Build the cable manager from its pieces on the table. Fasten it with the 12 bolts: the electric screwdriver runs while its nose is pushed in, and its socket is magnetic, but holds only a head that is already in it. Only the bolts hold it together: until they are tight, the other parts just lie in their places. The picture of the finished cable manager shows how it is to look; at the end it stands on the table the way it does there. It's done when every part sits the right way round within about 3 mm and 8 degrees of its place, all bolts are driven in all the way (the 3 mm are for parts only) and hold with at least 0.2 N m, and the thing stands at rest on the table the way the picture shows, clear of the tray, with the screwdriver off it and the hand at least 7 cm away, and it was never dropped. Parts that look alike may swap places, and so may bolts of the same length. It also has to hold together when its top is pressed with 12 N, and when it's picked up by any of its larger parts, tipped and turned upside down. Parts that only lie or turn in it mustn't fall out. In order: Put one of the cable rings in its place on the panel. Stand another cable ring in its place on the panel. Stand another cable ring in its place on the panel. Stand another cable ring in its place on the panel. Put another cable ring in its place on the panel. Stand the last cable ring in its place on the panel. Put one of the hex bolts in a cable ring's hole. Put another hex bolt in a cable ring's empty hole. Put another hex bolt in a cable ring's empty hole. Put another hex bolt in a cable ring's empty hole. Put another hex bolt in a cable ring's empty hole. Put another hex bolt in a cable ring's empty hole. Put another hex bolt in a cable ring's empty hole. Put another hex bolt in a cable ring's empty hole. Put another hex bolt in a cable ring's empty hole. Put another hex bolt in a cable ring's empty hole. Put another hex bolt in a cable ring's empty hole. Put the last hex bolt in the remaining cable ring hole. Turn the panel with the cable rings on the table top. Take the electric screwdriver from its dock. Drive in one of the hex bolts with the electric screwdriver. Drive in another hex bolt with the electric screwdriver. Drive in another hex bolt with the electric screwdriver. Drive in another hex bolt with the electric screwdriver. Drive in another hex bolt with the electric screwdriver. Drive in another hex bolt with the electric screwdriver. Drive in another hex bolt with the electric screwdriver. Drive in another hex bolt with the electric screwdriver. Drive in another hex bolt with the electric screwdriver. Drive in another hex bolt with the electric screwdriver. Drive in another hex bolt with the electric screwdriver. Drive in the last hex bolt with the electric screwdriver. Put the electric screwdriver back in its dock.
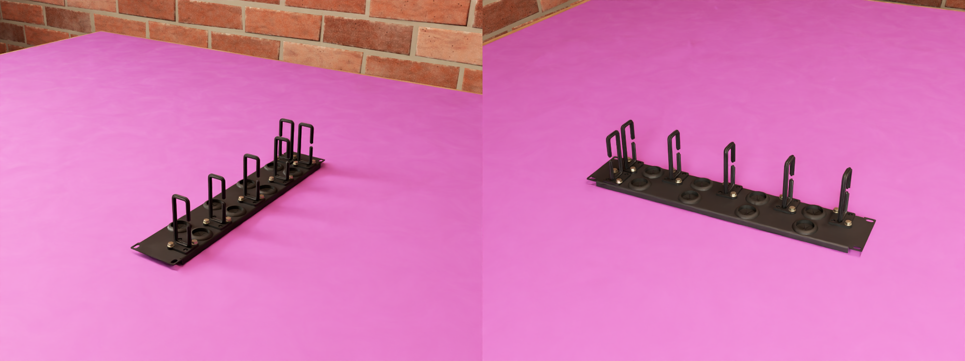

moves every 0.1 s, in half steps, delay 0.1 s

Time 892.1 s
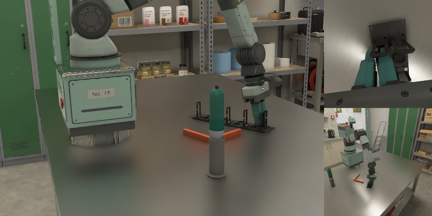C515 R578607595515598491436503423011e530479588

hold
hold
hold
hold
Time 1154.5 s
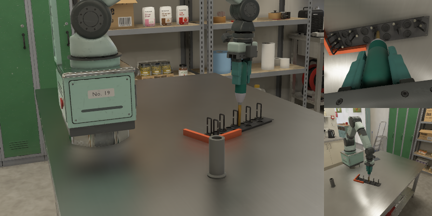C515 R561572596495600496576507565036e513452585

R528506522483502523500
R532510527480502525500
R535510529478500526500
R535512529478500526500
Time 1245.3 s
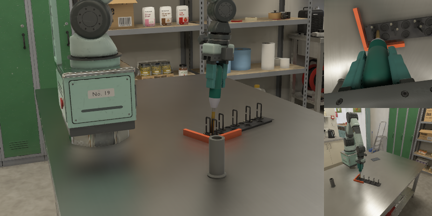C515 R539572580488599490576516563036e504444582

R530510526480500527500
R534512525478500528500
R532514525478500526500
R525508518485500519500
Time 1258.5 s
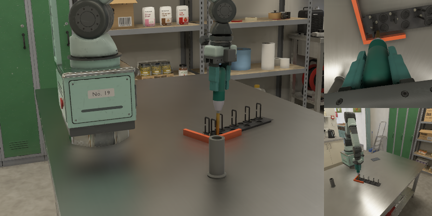C515 R540572571496600497577505564036e502442574

R498510500
R498510500
R500512500
hold
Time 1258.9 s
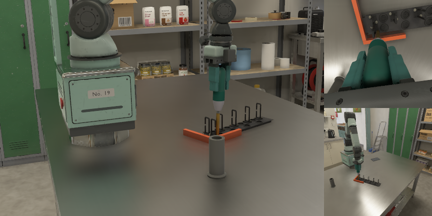C515 R540572571496600497577505564036e502442574

hold
hold
hold
R500510498
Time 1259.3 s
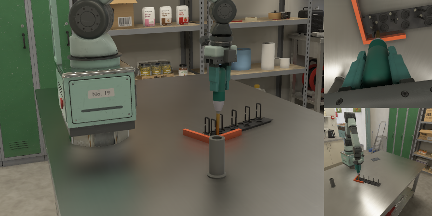C515 R540572571496600497577505564036e502442574

R500508500
R500508500
hold
hold
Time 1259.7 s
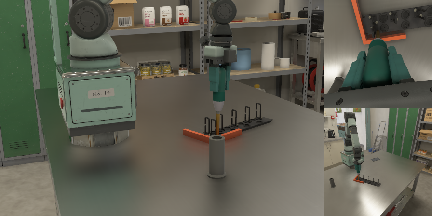C515 R540572571496600497577505564036e502442574

hold
R498508498
R498510498
R500510500
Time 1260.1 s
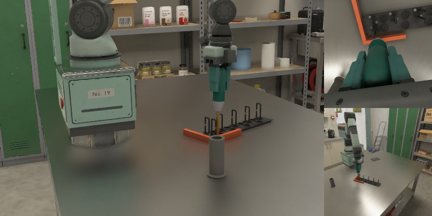C515 R540572571496600498576504565036e502442574

hold
hold
hold
hold
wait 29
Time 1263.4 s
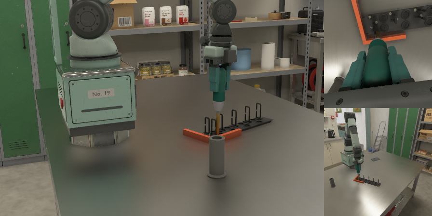C515 R540572571496600497577505564036e502442574

hold
hold
hold
hold
hold
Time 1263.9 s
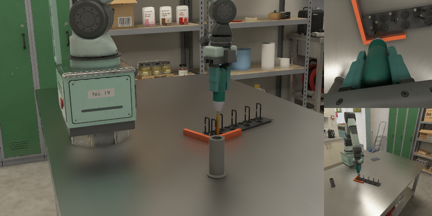C515 R540572571496600497577505564036e502442574

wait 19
R505504503498500502500
R509496509495500507500
R519496517488500514500e522516527
R528502524483500521500
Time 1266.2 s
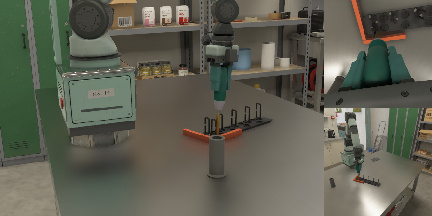C515 R541571573492600494576510564036e504444578

R535506529480500525500
R537510531480500527500
R537512529480500527500
R534508523483500523500
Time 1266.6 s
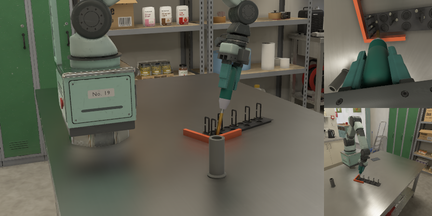C515 R548573578474595480572532561036e513453586

R522494515490500514500
R507478503496500503500
R491454493507500491500
R480432487515498480500
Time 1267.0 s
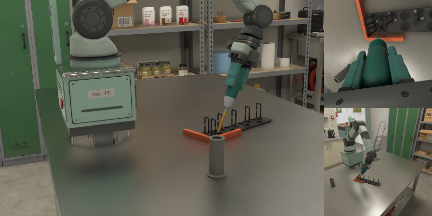C515 R552571581465590473569544558036e516456590

R473420480520500473500
R468422477522500472500
R457438468522500472500
R444454462522500472500
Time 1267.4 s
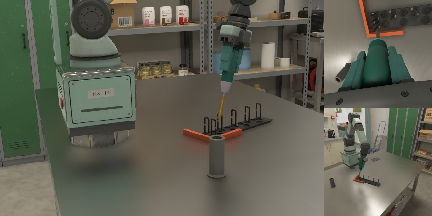C515 R546555576484598488575520563036e495437580

R436484463521500477500
R436508465517500479500
R454534475510500486500
R480554491503500495500
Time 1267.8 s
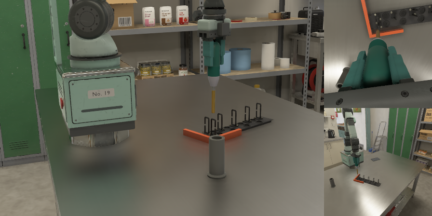C515 R533554568503600502576497564036e482431572

R494560501
R500552502
R502532502
R500516502
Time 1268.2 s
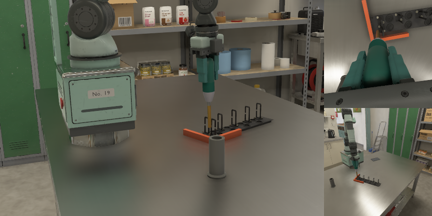C515 R532565568503600503576496564036e490435571

R500506500
hold
R500498500
hold
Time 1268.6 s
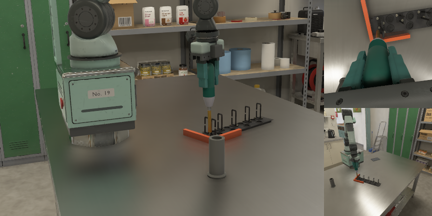C515 R532568568503600503576496564036e493436571

hold
hold
hold
hold
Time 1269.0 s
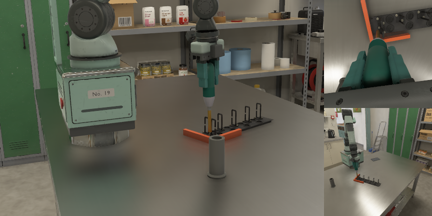C515 R532568568503600503576496564036e493436571

hold
hold
hold
hold
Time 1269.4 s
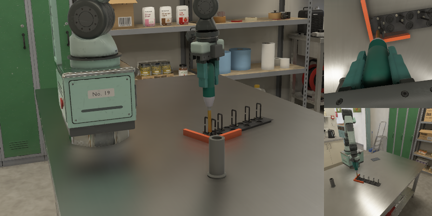C515 R532568568503600503576496564036e493436571

hold
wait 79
R498498502
R497500509
R498502510
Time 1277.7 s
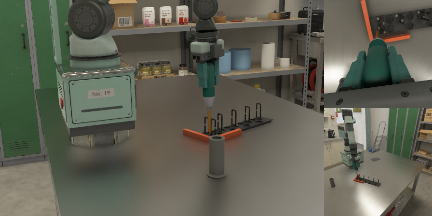C515 R531568569503600503576496564036e493436571

R500504510
R499502508
R501502504
R500502500
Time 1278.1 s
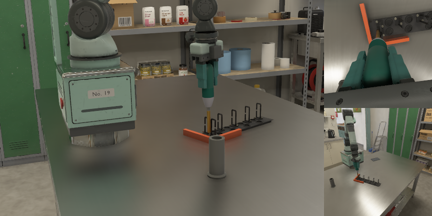C515 R531569571503600503576496564036e493437572

R500504500
R500504500
R500504498
R498504498
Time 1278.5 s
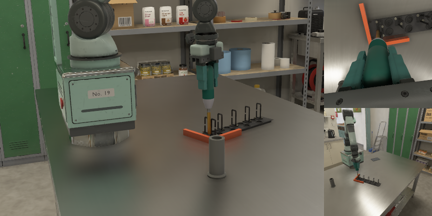C515 R531570571503600503576496564036e494437572

R498506498
hold
R498508500
R498508500
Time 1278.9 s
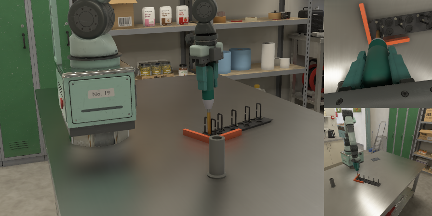C515 R531570571504600503576495564036e495438571

R498508500
R498508498
R498508500
R498510500
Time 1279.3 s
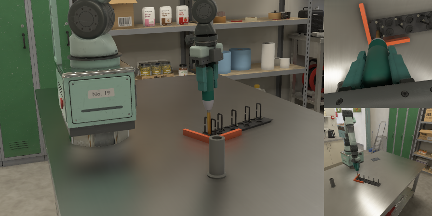C515 R531571571504600503576495564036e495438571

hold
hold
R498512498
hold
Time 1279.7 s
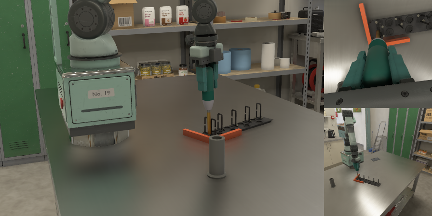C515 R531571571504600503576495565036e495438571

hold
hold
hold
hold
hold
hold
hold
hold
hold
R498512500
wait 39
R498506500
R498492500500500500500
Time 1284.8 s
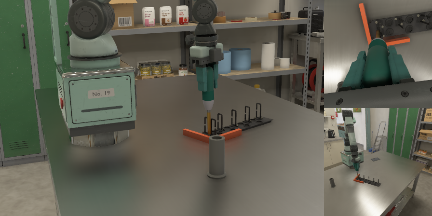C515 R531571570504600503576495564036e495438571

R499482496
R499486492
R501490492
R499494494
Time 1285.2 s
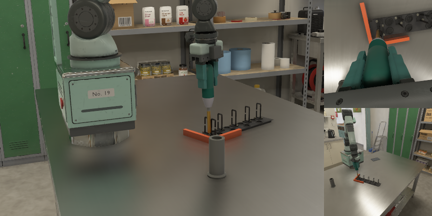C515 R531568569504600503576495564036e493436570

hold
hold
hold
hold
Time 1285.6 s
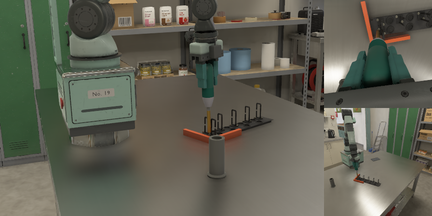C515 R531568569504600503576495564036e492436570

hold
hold
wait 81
R500498502
R499500506
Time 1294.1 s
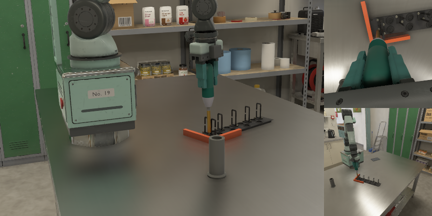C515 R531568569504600503576495564036e492436570

R499502508
R499502506
R501502506
hold
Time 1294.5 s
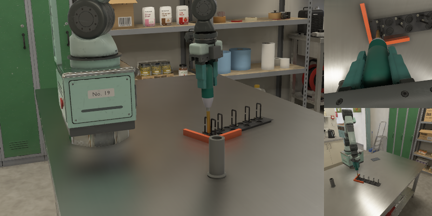C515 R531569571503600503576495564036e493437571

R502500500
R502500498
R500502500
R500502500
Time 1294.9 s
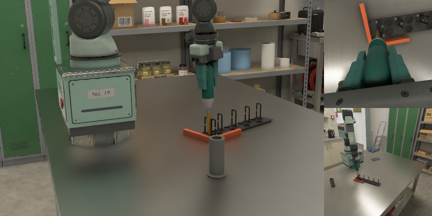C515 R531569570504600503576495564036e494437571

R498502498
R498502498
R498504500
R500506500
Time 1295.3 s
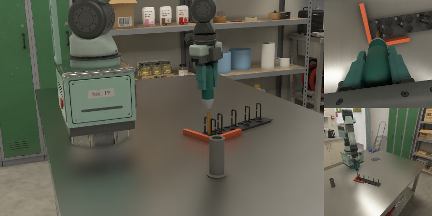C515 R531570570504600504576495564036e494437571

R500508500
R500508500
R498508500
R498508500
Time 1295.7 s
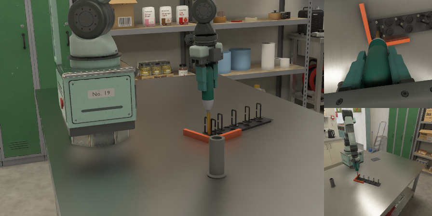C515 R531571570504600503576495564036e495438571

R498508502
hold
R500508500
hold
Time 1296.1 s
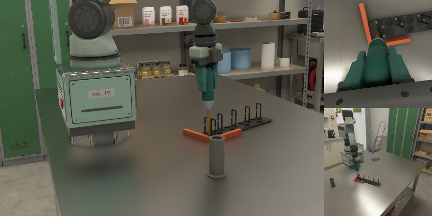C515 R531571570504600503576495565036e495438571

hold
hold
hold
hold
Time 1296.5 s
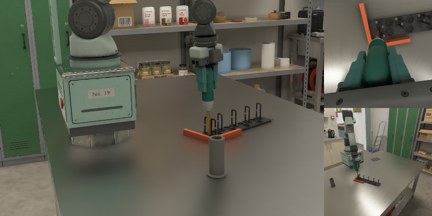C515 R531571570504600503576495564036e496438571

hold
hold
hold
hold
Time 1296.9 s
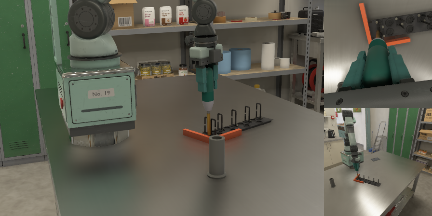C515 R531571570504600503576495564036e496438571

hold
hold
R500506500
hold
